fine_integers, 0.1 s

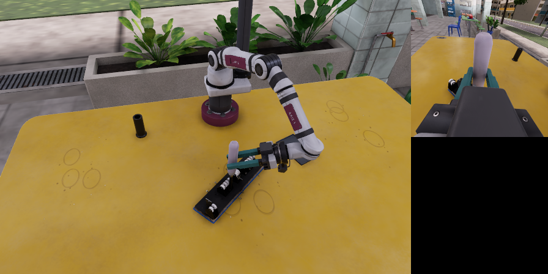R 440 -62 167, -22 -94 -27, -98 22 2, 29. Camera 1053 -237 860, -73 11 -68, 18 98 -2
44019,-6202,16683,12311,-15107,9027,2938

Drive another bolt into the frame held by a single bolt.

44116,-6255,16566,12284,-15022,9050,5
